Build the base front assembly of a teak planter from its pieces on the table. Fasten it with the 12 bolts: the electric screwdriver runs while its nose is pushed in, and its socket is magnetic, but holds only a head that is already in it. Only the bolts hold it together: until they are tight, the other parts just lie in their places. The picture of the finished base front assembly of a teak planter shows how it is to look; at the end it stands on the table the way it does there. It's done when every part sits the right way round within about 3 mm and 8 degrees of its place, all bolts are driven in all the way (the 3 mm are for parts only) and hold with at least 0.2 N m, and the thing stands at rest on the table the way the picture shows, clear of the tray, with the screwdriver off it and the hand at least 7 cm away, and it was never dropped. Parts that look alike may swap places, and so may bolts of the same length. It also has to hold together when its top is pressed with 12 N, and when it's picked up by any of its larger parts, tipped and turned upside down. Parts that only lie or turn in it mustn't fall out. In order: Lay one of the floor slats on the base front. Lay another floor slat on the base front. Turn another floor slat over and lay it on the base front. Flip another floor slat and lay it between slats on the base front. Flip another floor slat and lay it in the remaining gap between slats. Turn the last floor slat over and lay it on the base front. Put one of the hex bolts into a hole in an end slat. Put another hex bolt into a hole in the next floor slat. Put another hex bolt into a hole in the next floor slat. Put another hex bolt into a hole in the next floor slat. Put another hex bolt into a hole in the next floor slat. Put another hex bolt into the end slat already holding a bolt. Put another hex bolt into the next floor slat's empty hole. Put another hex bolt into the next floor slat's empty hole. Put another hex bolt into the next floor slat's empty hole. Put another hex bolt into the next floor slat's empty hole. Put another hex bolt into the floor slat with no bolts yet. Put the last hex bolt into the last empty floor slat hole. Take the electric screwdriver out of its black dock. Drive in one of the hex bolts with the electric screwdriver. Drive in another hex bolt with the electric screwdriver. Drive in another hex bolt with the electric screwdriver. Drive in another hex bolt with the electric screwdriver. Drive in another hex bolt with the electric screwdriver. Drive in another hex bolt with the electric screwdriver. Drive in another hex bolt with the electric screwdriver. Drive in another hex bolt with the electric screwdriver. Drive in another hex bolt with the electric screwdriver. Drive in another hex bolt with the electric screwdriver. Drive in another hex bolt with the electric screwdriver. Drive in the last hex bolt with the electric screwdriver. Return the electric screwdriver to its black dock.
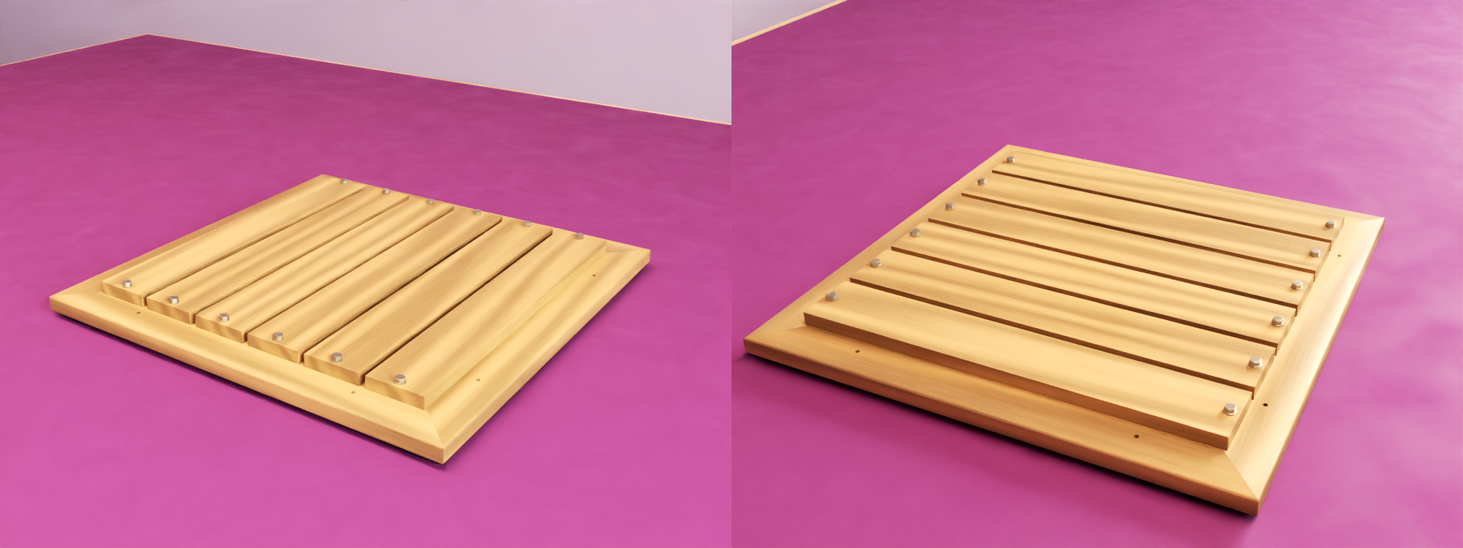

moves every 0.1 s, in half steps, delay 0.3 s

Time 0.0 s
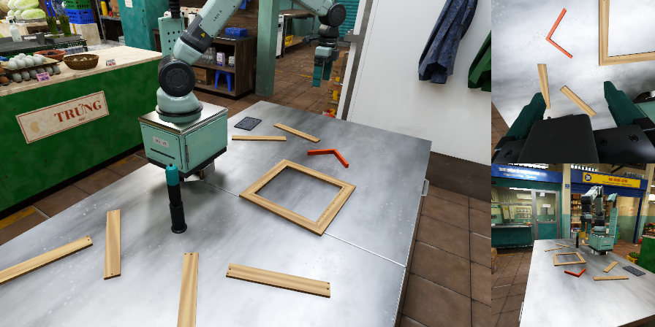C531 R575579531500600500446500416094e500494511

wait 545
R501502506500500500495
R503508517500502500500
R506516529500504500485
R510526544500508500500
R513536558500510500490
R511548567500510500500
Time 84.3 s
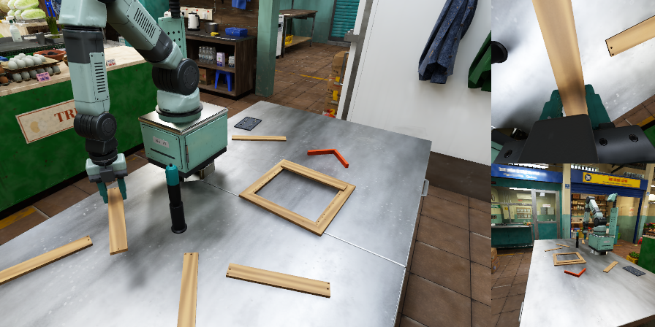C531 R410633420500600500408500462038e417498440

R559416483500494500500
R560418481500494500500
R567420479501494498500
R574424482501494498500
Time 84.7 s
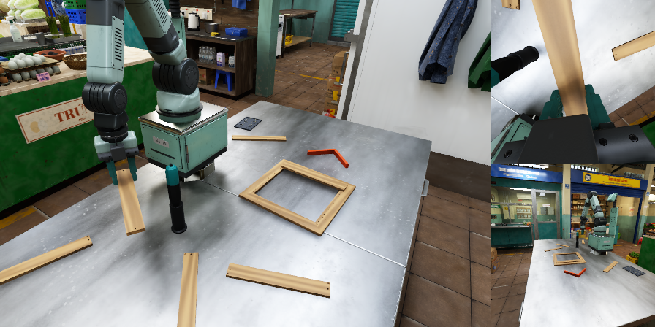C531 R423613416500600500410500457038e429485454

R580428488500494500500
R583434493498492499500
R586446497498492499500
R591458503500492500500
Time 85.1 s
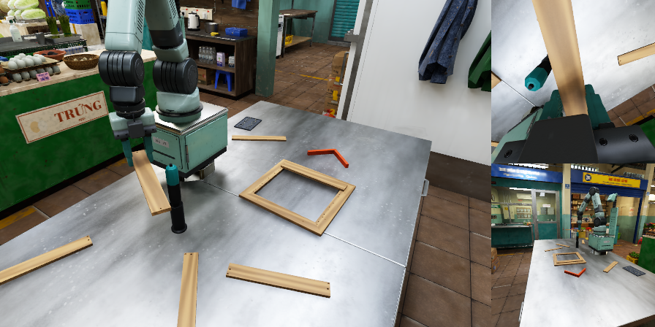C531 R436598413500600501411500454038e439479466

R600468507501490498500
R601480513501490498500
R602490516498490499500
R601496523498490499500
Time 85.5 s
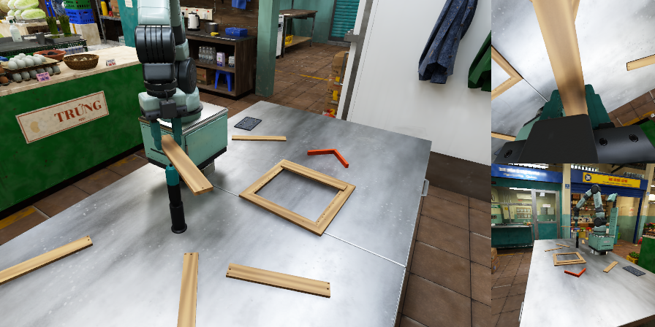C531 R457585412499600500415499448038e445476475

R602500529501490498500
R598498535501490498500
R595496543500490500500
R592498550500490500500
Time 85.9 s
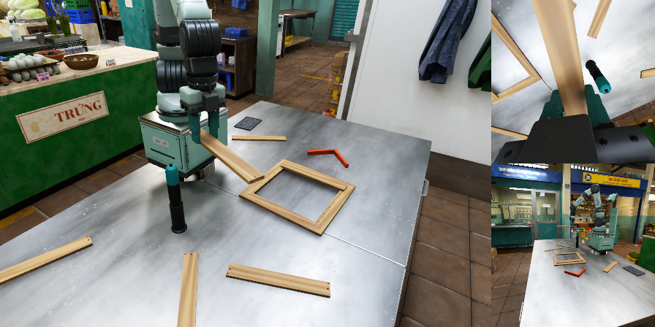C531 R480583417500600500419499441038e450476476

R587502554501490498500
R582512558500492497500
R576526562500492497500
R567538565500490500500e529510476
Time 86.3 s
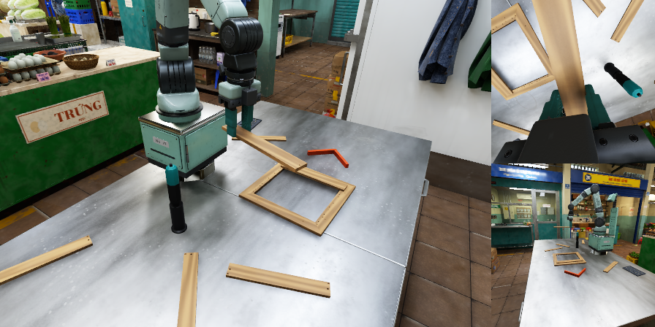C531 R500582427499600500424499435038e454476475

R557544565500490500500
R553554564501492498500
R551564563501494498500
R545574561500494500500
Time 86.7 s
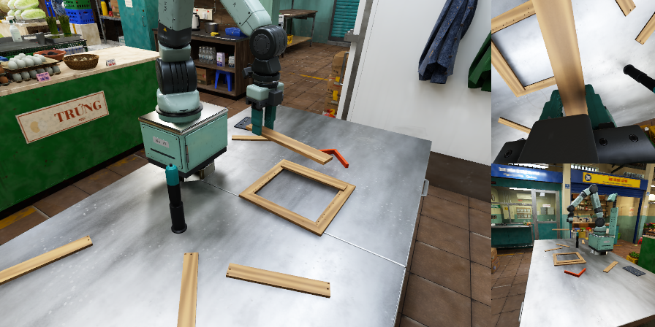C531 R516589441499600500428499430038e461478472

R536580557500494500500
R531584554500494497500
R527584551500494497500
R526586553500494500500
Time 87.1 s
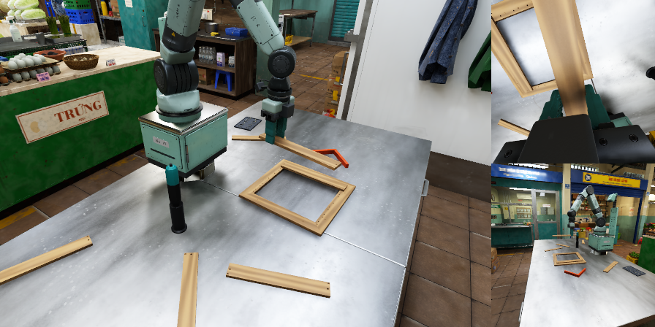C531 R526604454499600500432499427038e472483466

R528586554500494500500
R529584552498494499500
R525584547498494499500
R523578541501494498500
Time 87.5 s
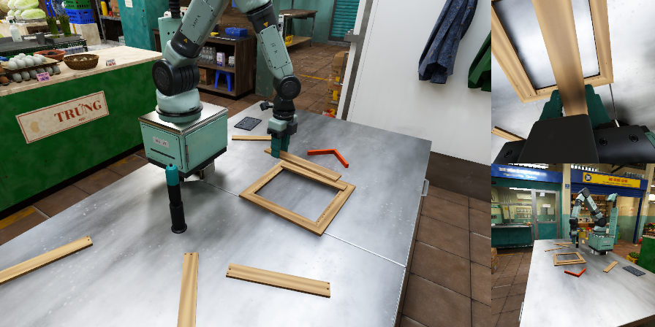C531 R533623466499600500435500424038e490492464

R517568534
R513554524500496500500
R508538513498496499500
R504522505
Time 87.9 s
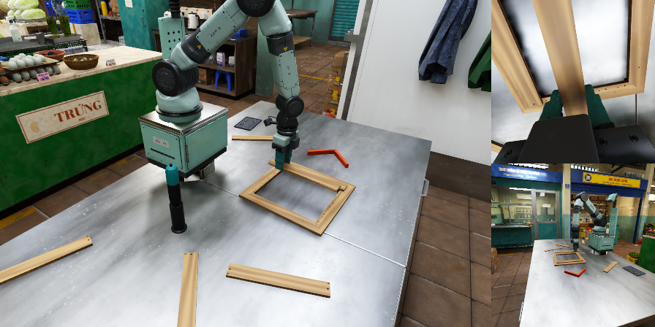C531 R538641476500600500439500421038e509504471

R502510501
hold
hold
hold
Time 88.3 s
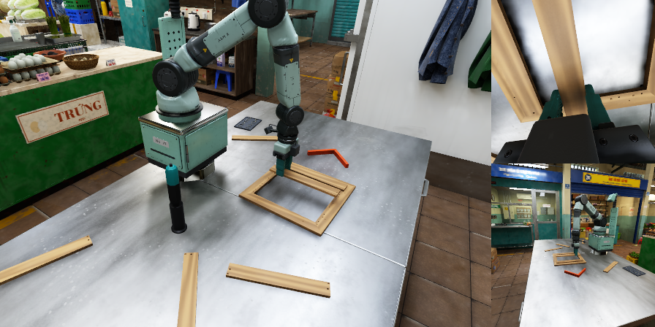C531 R539648479500600500440500420038e516511475

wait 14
R499508502
R498518503
R500526503
R502528501
R500522500
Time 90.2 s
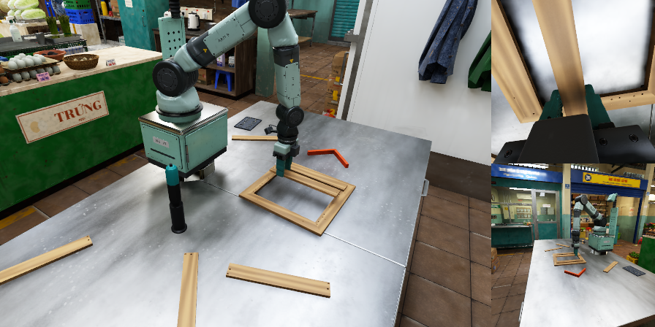C531 R539649479500600500440500420038e517512476

R500514500
hold
hold
hold
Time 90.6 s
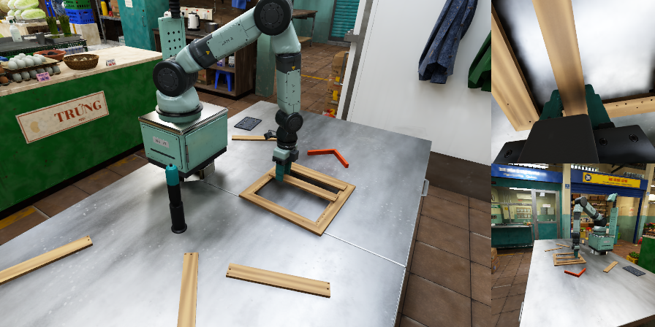C531 R539655479500600500440500420038e521517477

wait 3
R500500500502500501514
R500500500502500501508
hold
hold
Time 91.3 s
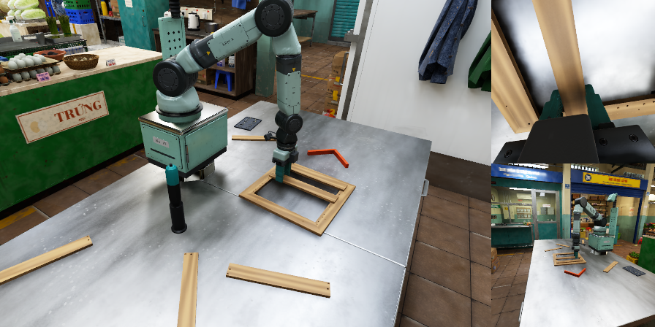C531 R539655479500600500440500420038e521517478

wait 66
R500498500
R500494500
R499482502
R499468502500498500504
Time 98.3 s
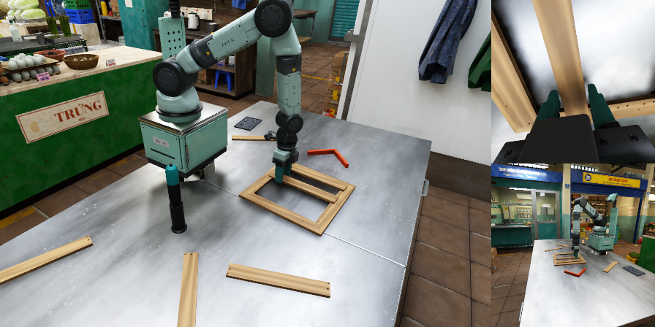C531 R539655479500600501440500420046e521517476

R491458516500494500500
R479456537500490500506
R467464560500486500500
R457472575500484500504
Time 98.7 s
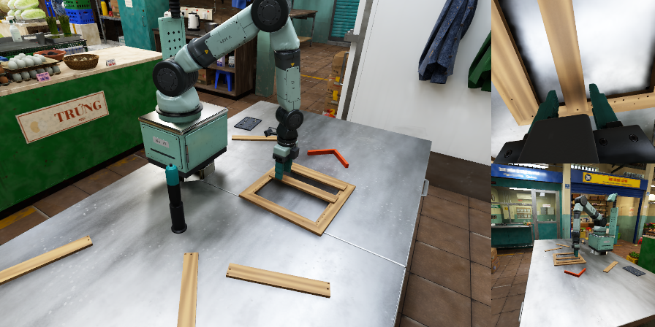C531 R539650480500600500441500419050e518514476

R451480583500482500500
R448486588500482500500
R448490591500484500500
R446490597500482500500
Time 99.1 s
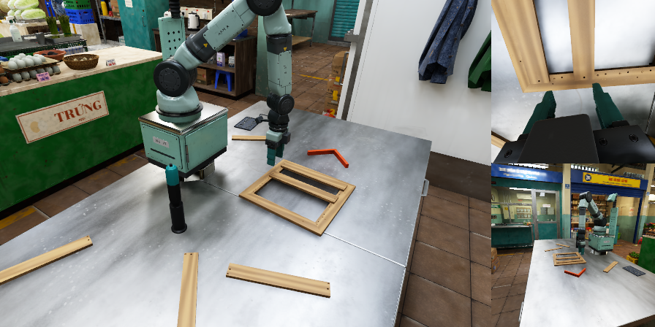C531 R531643494500600500450501413060e514505486

R448492593500482500500
R452496589500484500505
R456498589500482500500
R455498591500482503500
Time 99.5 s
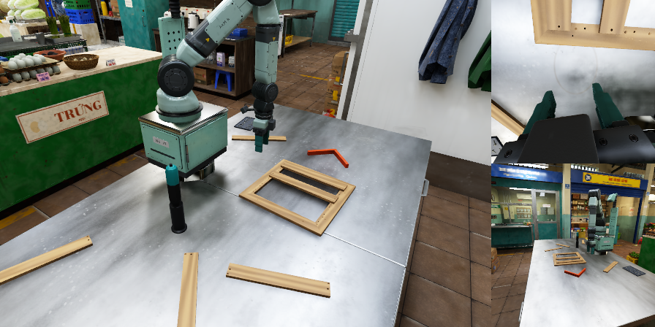C531 R519640514500600500463500407060e509501508

R452498589500484503497
R448498588500482500500
R448500588500482500500
R448502588500482500500
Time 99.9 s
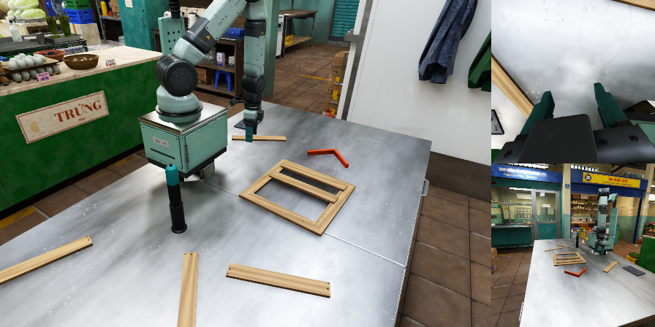C531 R509640534500600500475500403065e502500527

R449508586500484500500
R449514589502482501500
R461524575502484501500
R471532555500488500500
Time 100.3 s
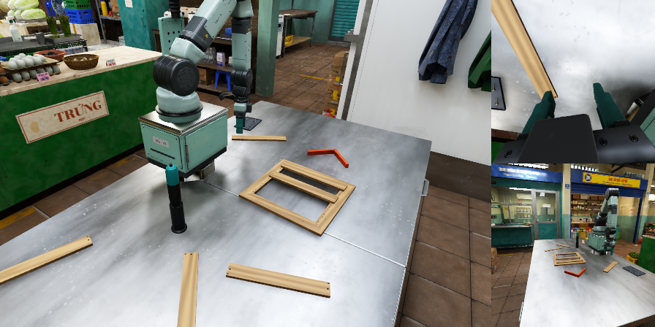C531 R497640553500600499488499401062e491500542

R483534534501492498500
R494532513
R500520500502498501500
hold
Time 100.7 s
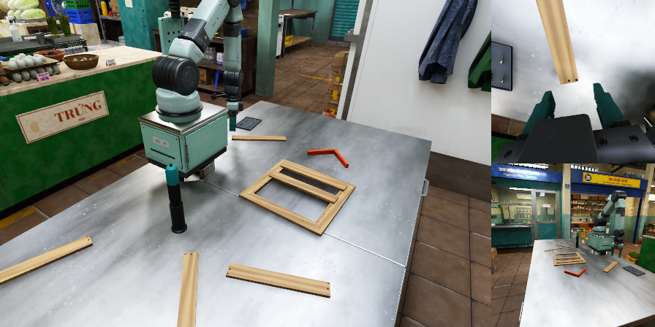C531 R489645567500600499498499400062e483506554

R500500500
hold
hold
hold
